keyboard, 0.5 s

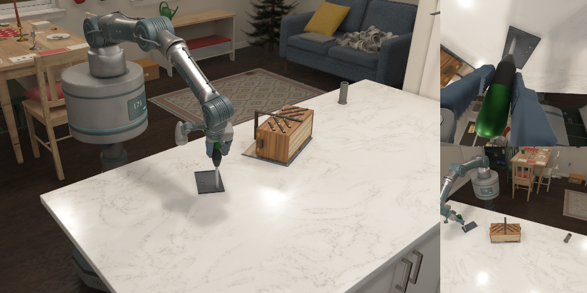R -39 759 1387, -11 85 51, -98 0 -20, 36. Base. Camera 1674, -1 47 88, 100 1 0

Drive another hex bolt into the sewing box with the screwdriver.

> d1 f1 s2 q8 x36
